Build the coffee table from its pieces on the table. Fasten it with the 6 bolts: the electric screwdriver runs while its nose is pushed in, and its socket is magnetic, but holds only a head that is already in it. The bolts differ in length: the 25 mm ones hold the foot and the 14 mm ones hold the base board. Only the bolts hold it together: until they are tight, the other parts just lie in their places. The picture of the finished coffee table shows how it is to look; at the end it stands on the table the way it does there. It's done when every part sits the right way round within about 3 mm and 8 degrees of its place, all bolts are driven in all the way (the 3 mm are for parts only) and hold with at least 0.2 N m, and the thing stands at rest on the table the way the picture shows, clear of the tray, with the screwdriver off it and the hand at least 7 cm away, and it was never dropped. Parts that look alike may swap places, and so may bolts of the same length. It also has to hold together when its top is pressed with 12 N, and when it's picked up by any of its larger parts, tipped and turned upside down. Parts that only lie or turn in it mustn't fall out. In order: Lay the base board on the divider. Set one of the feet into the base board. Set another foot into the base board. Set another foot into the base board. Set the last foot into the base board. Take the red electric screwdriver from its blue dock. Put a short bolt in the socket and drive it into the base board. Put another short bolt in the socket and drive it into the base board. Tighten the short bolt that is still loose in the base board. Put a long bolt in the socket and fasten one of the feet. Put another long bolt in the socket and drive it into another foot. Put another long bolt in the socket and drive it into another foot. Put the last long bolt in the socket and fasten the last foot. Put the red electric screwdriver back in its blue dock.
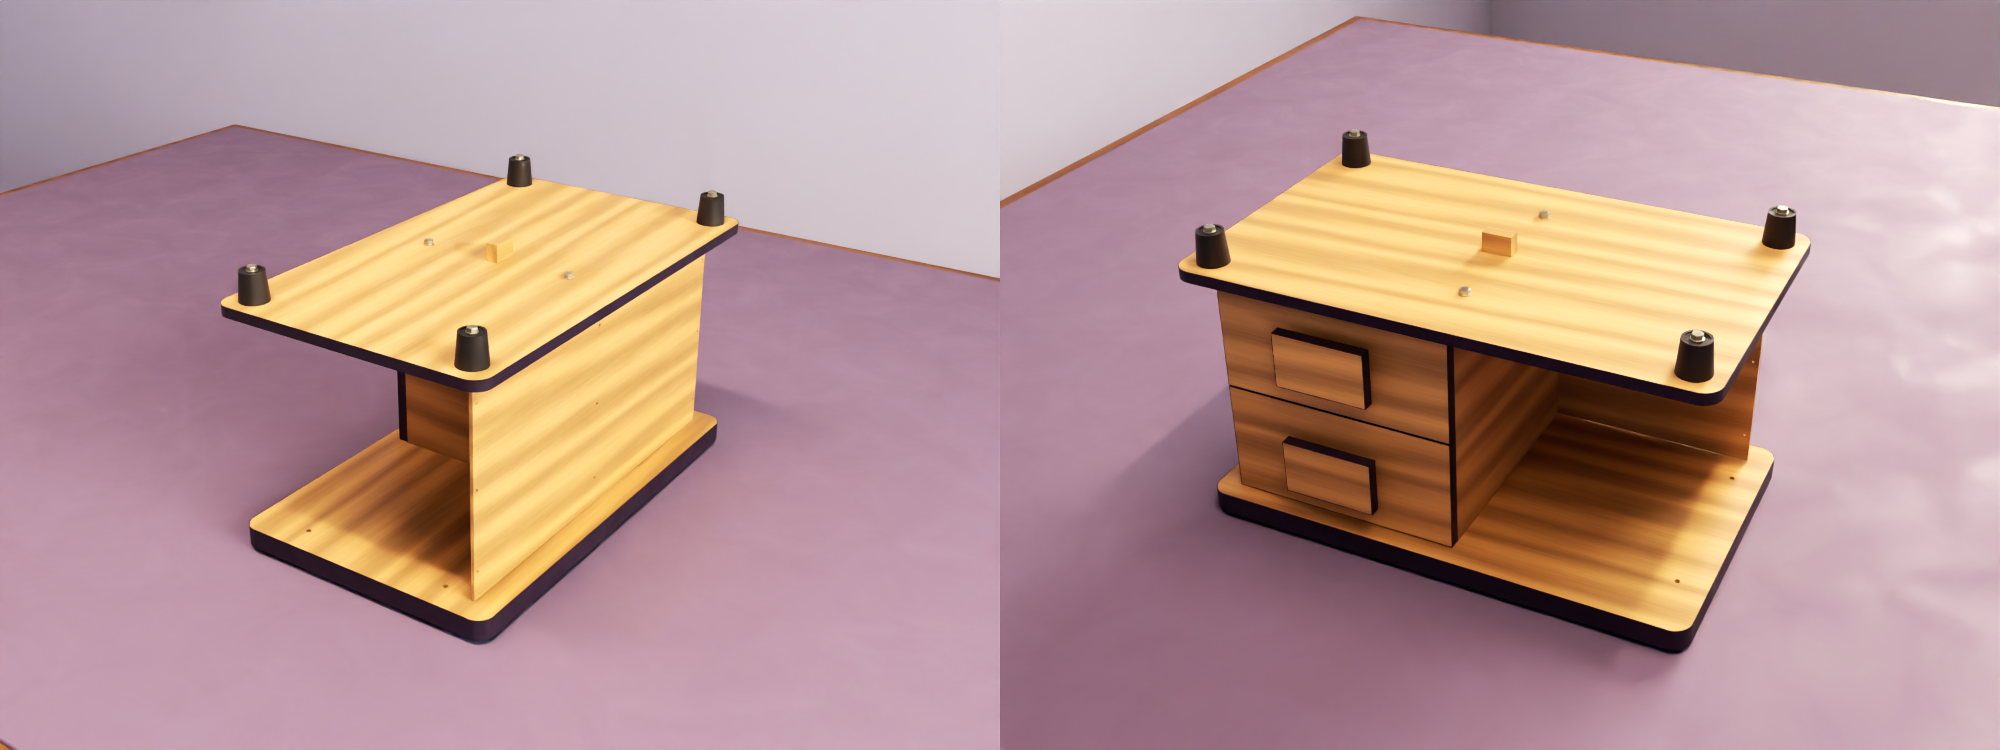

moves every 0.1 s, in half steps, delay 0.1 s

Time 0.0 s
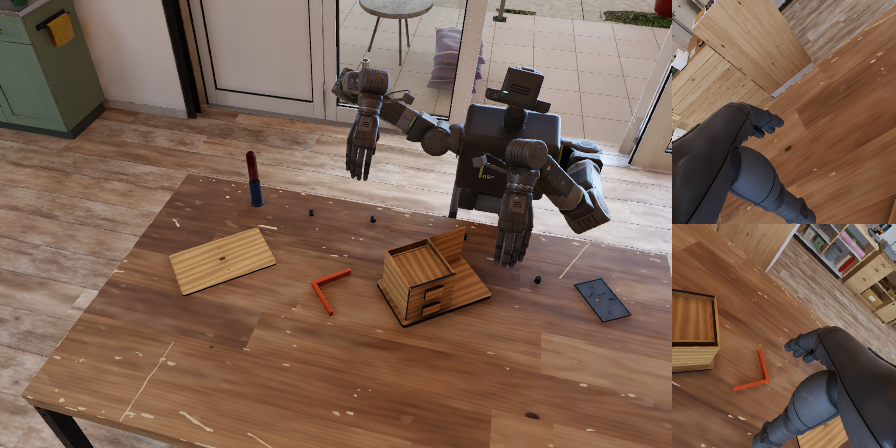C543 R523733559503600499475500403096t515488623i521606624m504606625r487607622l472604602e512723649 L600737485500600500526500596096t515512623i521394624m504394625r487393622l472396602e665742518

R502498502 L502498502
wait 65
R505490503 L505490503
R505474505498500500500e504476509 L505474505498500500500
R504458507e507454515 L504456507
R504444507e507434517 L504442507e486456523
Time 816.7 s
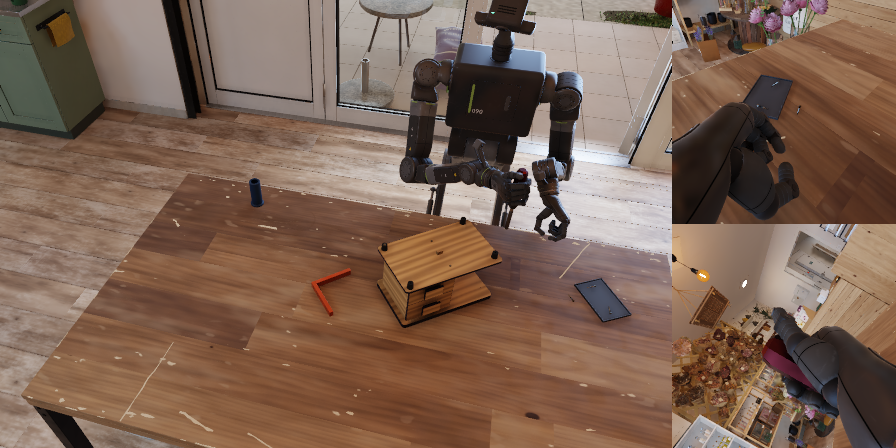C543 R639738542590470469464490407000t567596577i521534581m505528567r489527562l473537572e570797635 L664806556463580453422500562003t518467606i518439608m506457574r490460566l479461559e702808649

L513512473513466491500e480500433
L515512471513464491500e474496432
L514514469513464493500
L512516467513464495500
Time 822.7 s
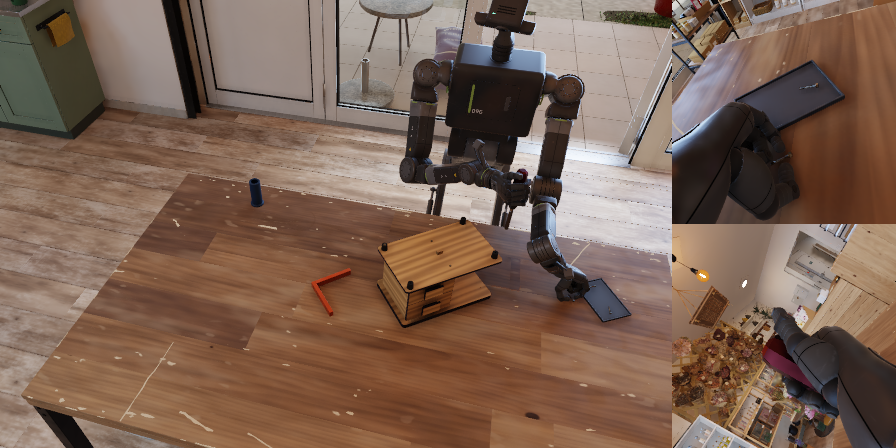C543 R639738542590469469464490407000t567596577i521534581m505528567r489527562l473537572e570797635 L678829515507596473403501476005t518467606i518438607m506457574r490460566l479461559e671790597

Lt500501501
Lt500500501
L500506502t500497499i500502499
Lt501491497i501508497m500500498r500499498l500499498
Lt501486494i502513494m500500497r500500497l501500497
Lt501487494i502512494m500500497r500500497l501500497
Lt501491496i502508496m500500497r500500497l501499497
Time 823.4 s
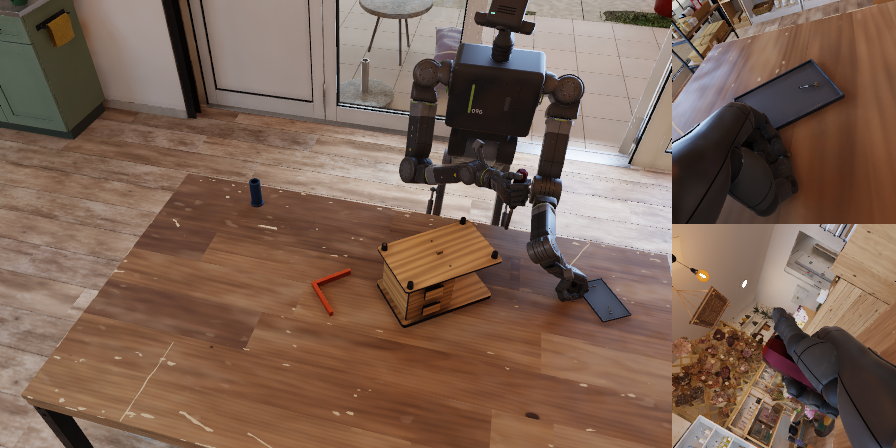C543 R639738542590470469464490407000t567596577i521534581m505528567r489527562l473537572e570797635 L678830514507596473403501476000t518459603i519445604m506457571r490460563l479461557e671790597

Lt501493497i501507497m500500497r500500497l501500497
L501504504i501507497m500500497r500500497l500500498
Lt500497498i499505498m500500497r500500497l500500498
Lt500499500i500502500m500500497l500500498
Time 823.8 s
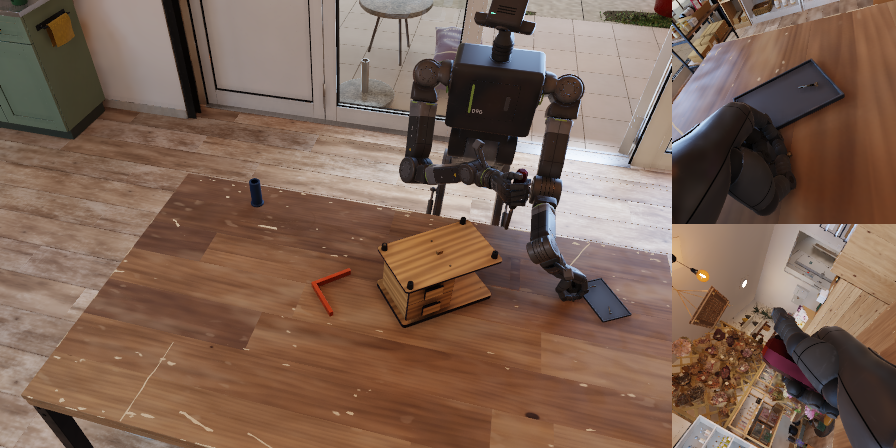C543 R639738542590470469464490407000t567596577i521534581m505528567r489527562l473537571e570797635 L678830514507596473403501476000t518459603i519446605m506457568r490460560l479461554e671790597

Lt500501501i500500501m500500497r500499497l500499498
Lt500499500m500500497
Lt500497500i500502500m500499498l500499499
Lt501493498i501506498r499498499l500499500
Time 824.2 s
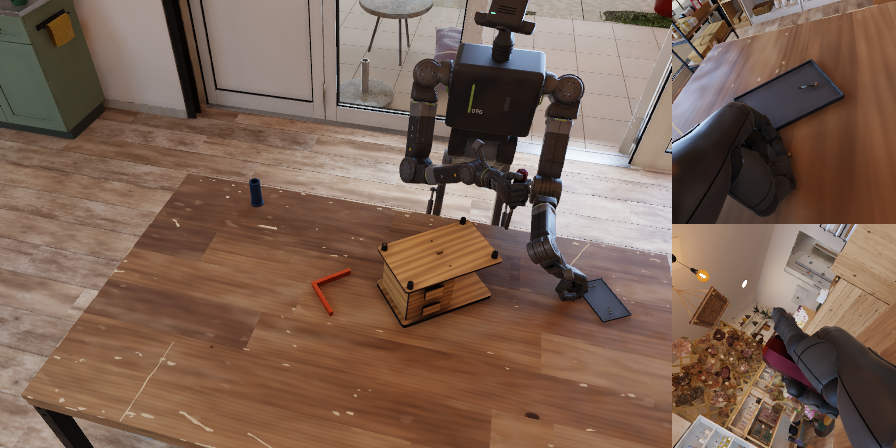C543 R639738542590469469464490407000t567596577i521534581m505528567r489527562l473537572e570797635 L678830514508596473403501476000t518459604i519446605m506456564r490459557l479459552e671790597

L499506504t501489495i502510495m500499500l500499500
Lt501489494m500499500
Lt501488493i502511494l500499499
L499506504t502488493
Lm500500499
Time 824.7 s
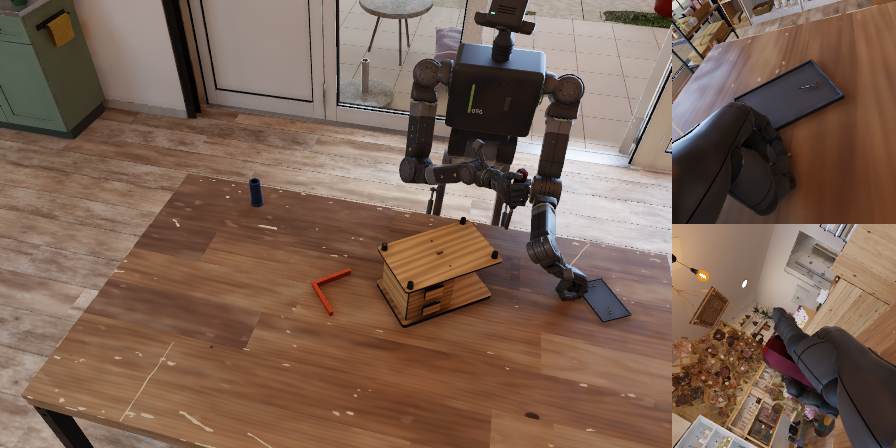C543 R639738542590469469464490407000t567596577i521534581m505528567r489527562l473537572e570797635 L678830514508596473403501476000t518459604i519446606m506455563r490457557l478458551e671790597

L500506502
Lr500500499
hold
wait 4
Le454498513
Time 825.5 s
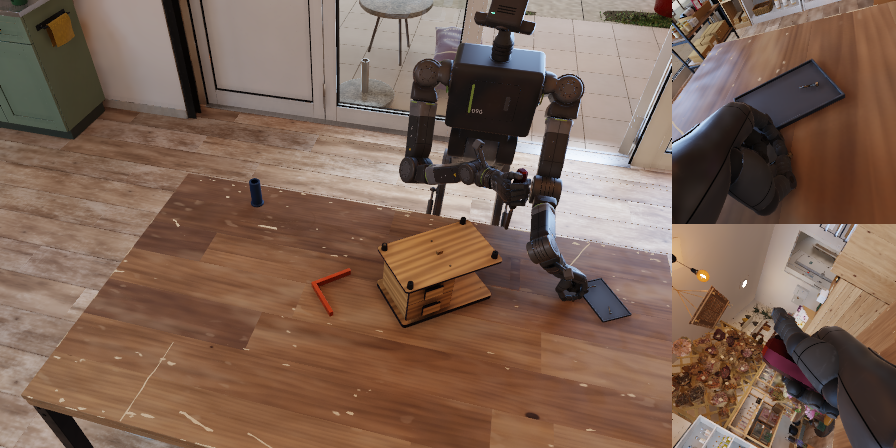C543 R639738542590469469464490407000t567596577i521534581m505528567r489527562l473537571e570797635 L678830515508596473403501476000t519459604i520446606m506455562r490457556l478458551e671790597

hold
hold
L501504504t501489494
L501498504t501490495i501509495r500499500
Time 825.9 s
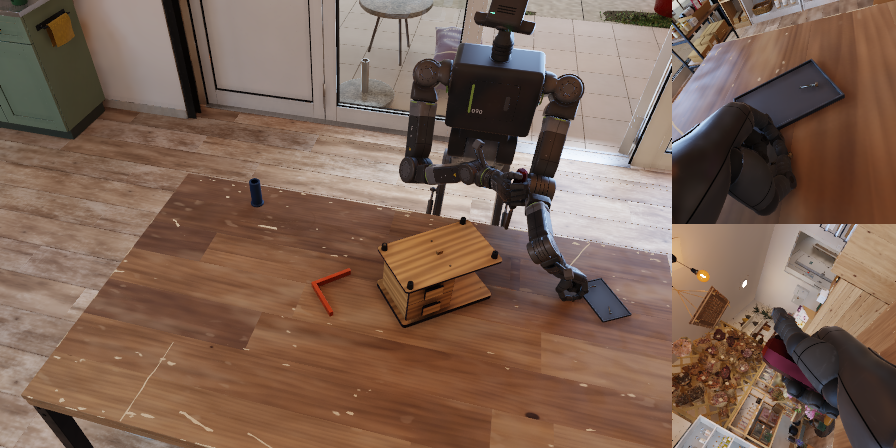C543 R639738542590469469464490407000t567596577i521534581m505528567r489527562l473537572e570797635 L678830514507596473403501476000t519459604i520446606m506455562r490457556l478458551e666790599

L501492504t501491496i501508496e508500498
L498484502t501492496
L500478502500500500500t501493496i501507496e513500493
L498476502
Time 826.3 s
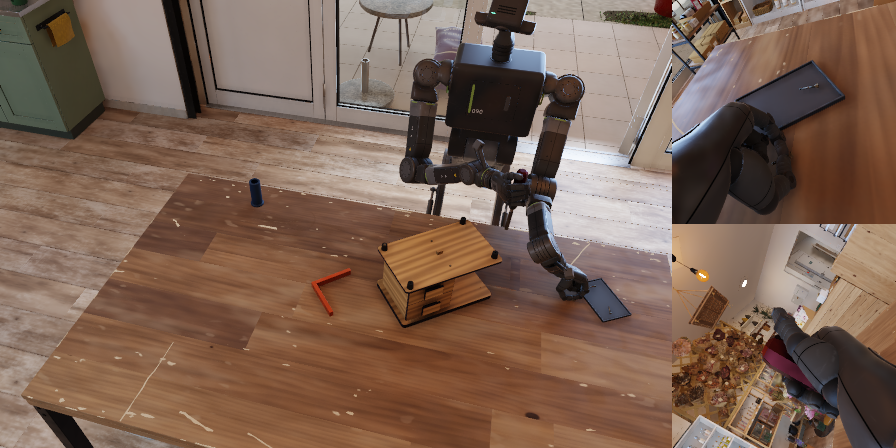C543 R639738542590470469464490407000t567596577i521534581m505528567r489527562l473537572e570797635 L677828515507596473403501476000t518459605i522446607m506455562r490457556l478458551e667790598

L500478502e513498493
L498484500t501494496
L500492502i499506496
hold
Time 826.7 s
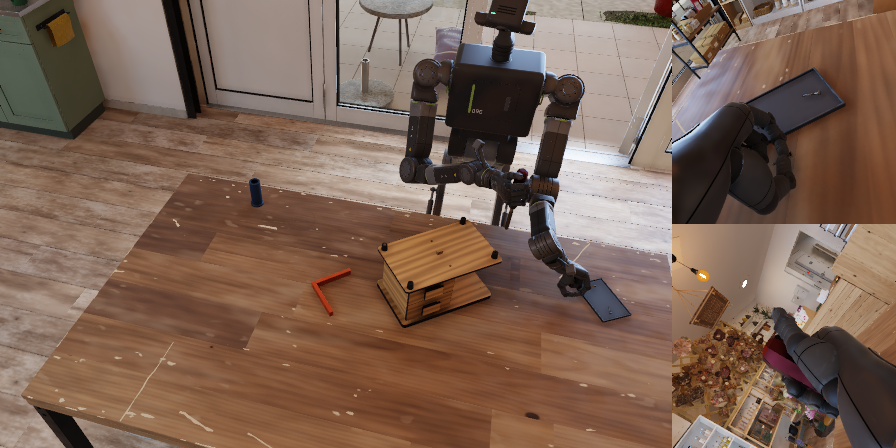C543 R639738542590470469464490407000t567596577i521534581m505528567r489527562l473537572e570797635 L678825515507596473403501476000t518459605i520446607m506455562r490457556l478458551e669790597

hold
Li501506497
hold
hold
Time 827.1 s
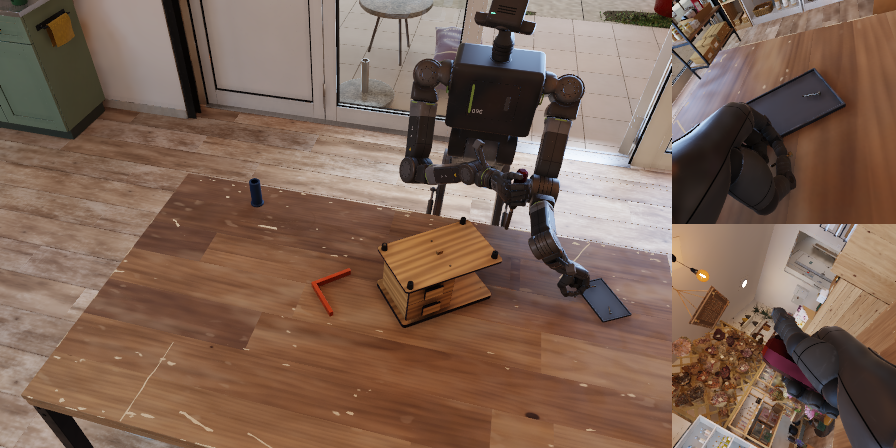C543 R639738542590470469464490407000t567596577i521534581m505528567r489527562l473537572e570797635 L678825515507596473403501476000t518459605i519446607m506455562r490457556l478458551e669790598

hold
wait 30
R500496498 L500492502
R504496489 L500480502e507500495
R511496473 L504470497496504499500e520502496
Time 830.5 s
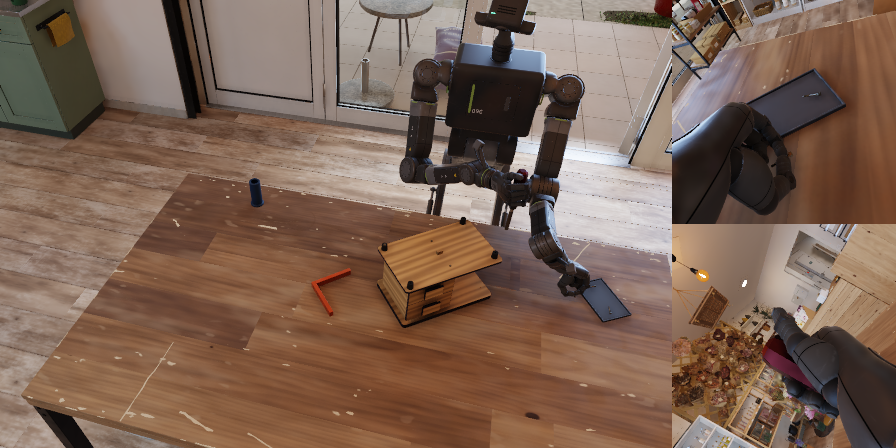C543 R639738541590469469464490407000t567596577i521534581m505528567r489527562l473537571e570797634 L678823515507596473403501476000t518459605i519446607m506455562r490457556l478458551e669790597

R520498455e507474462 L512466489487514498500
R526496436 L520468486481524496500e540522518
R531494422 L521474484477528496500
R534492416 L521480484477528496500
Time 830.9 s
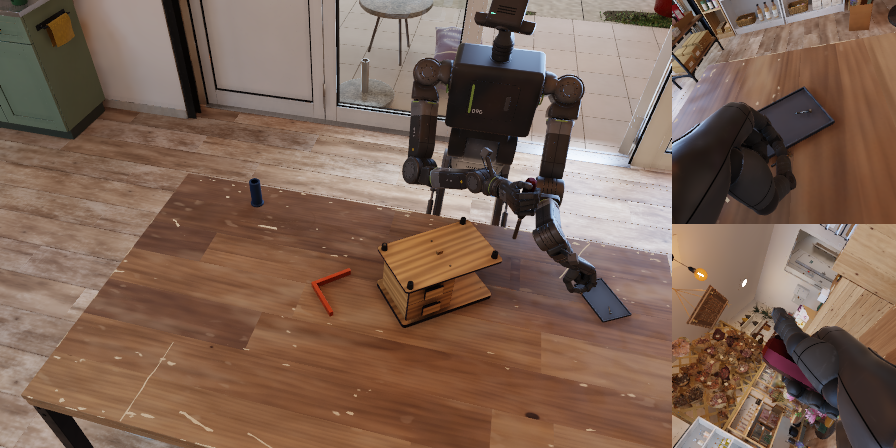C543 R644738528590469469465490407000t567596577i521534581m505528567r489527562l473537571e573790624 L681817511505592461401501490000t518459605i519446607m506455562r490457556l478458551e677794600

R538494413 L519480484475528499500
R537498417 L517480484473530499500e563522528
R534498426 L513480485474530501500e573516526
R528498437 L511482485474530503500
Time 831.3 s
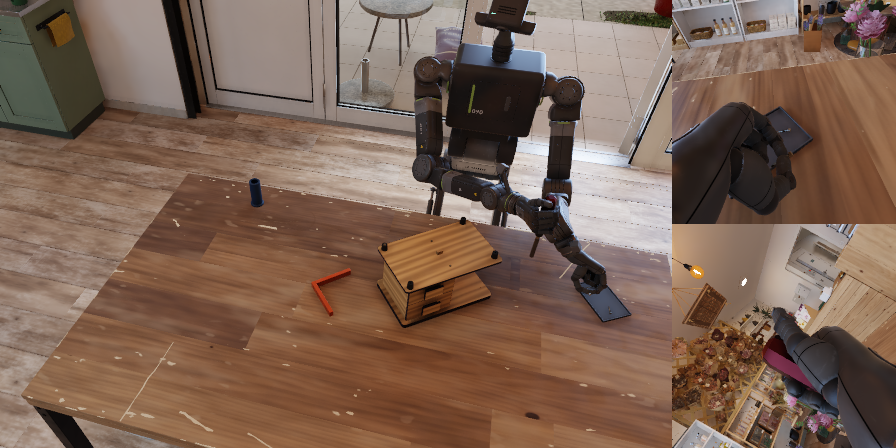C543 R652738510590469469465490407000t567596577i521534581m505528567r489527562l473537571e580776612 L684814507495584446401501511000t518459605i519446607m506455562r490457556l478458551e689798606

R518496456 L507482486476530505500
R507496474 L506480487476528505500
L501478485475528507500
R498496500 L499480484475530507500
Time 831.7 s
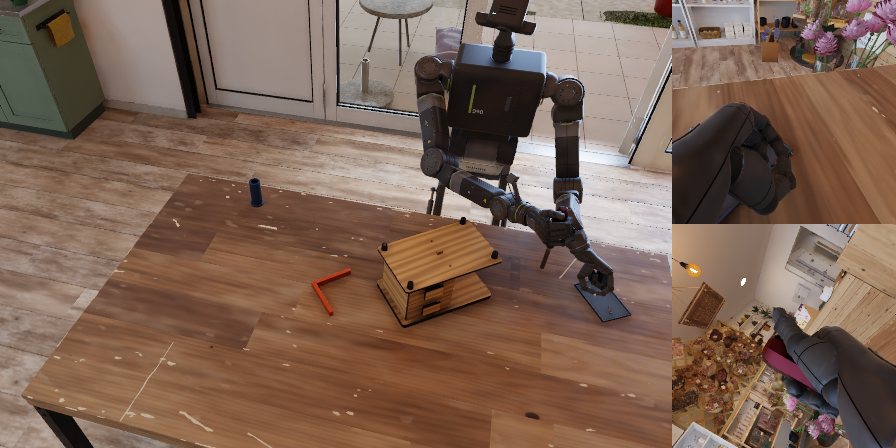C543 R655738503590469469465490407000t567596577i521534581m505528567r489527562l473537571e583769607 L685810503479573435405501531000t518459605i519446607m506455562r490457556l478458551e698800612

L497480484475530509500e551500522
L493482487476530511500
L491482487478528511500
L487482488478528513500
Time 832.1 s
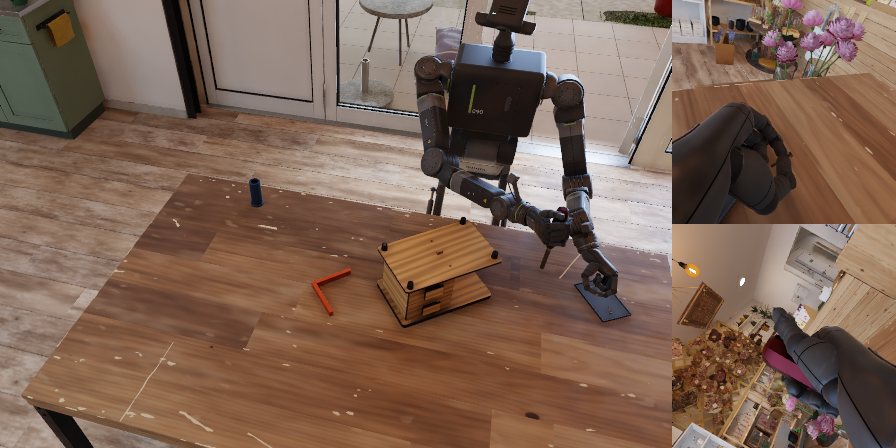C543 R655738503590470469464490407000t567596577i521534581m505528567r489527562l473537571e584769607 L683806499460559430414501551000t518459605i519446607m506455562r490457556l478458551e708800617

L485482489478530514500
L484482489478530514500
L482482489481530516500
L478484490483530516500
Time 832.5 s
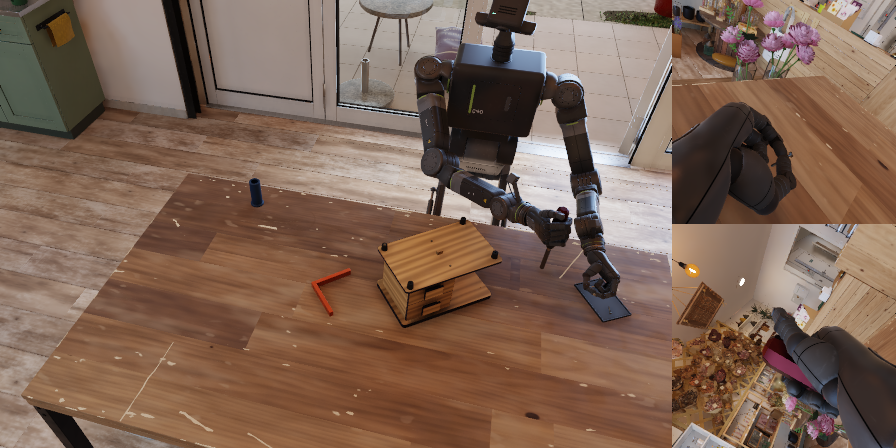C543 R655738503590470469464490407000t567596577i521534581m505528567r489527562l473537571e584769607 L679802497440544434426501568000t518459605i519446607m506455562r490457556l478458551e715798618

L476482491483530518500
L471482489484528520500
L467482490484528520500
L464482491484530520500
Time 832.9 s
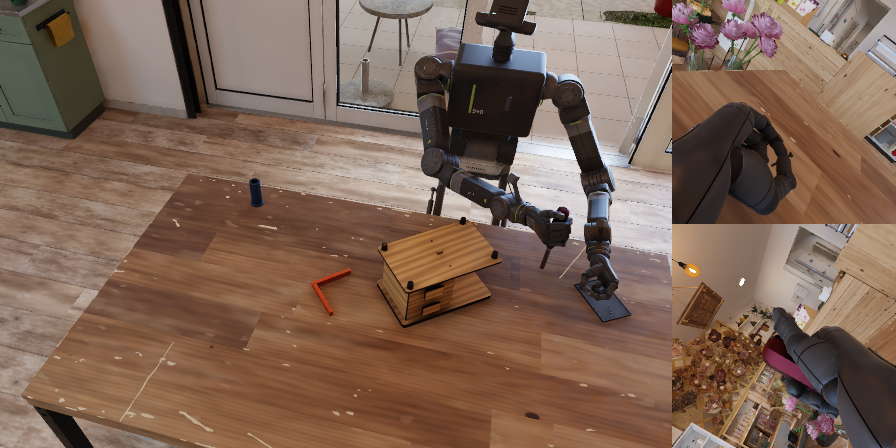C543 R655738503590470469464490407000t567596577i521534581m505528567r489527562l473537571e584769607 L672799495422527444442501581000t518459605i519446607m506455562r490457556l478458551e723793615

L462482491486530521500
L460482492488530521500
L456484493490528522500
L454484493492528522500t501493496i501507496
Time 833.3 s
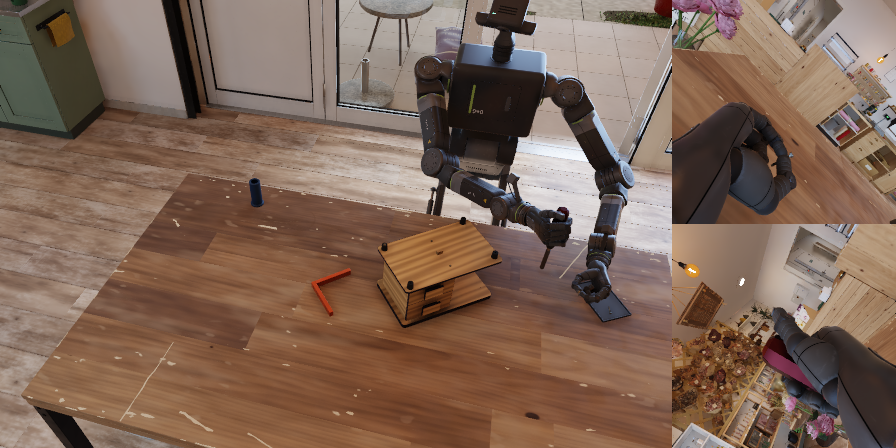C543 R655738503590470469464490407000t567596577i521534581m505528567r489527562l473537571e583769607 L662795493408507462462501593000t518459605i519446607m506455562r490457556l478458551e730781604

L450484494492528522500
L445480493492530522500
L440480496494530522500
L444480497494528520500
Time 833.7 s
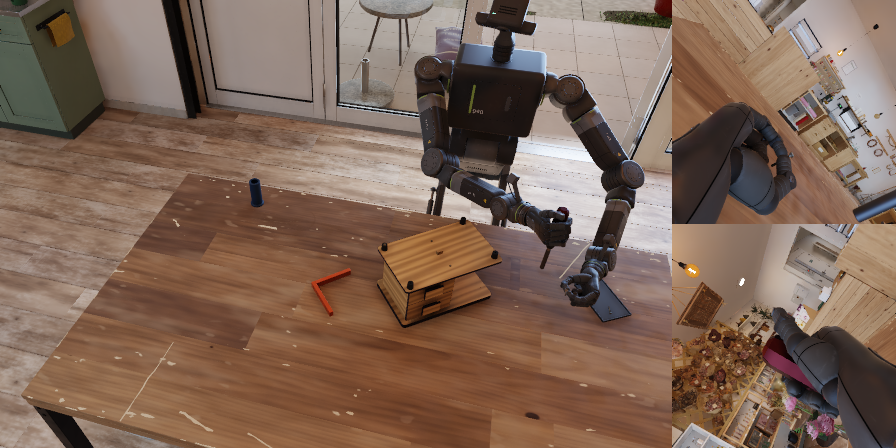C543 R655738503590470469464490407000t567596577i521534581m505528567r489527562l473537571e584769607 L651791492402490482482502598000t518459605i519446607m506455562r490457556l478458551e725772591

L455486499497522517500
L469488498498514511500
L486494501499506504500
hold
